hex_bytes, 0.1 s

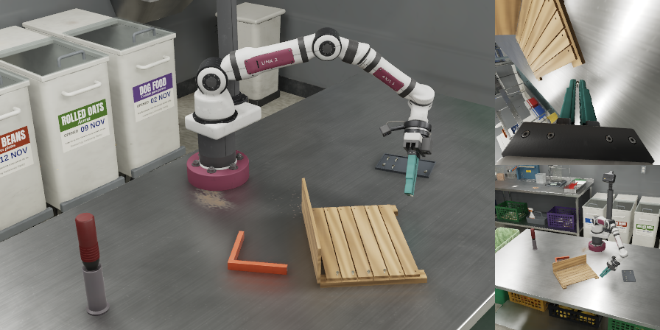R 377 902 1607, -19 75 -64, 42 65 64, 6. Camera 952, -1 45 89, 100 3 0

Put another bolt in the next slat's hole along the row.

7E579B8578287FB718FFA
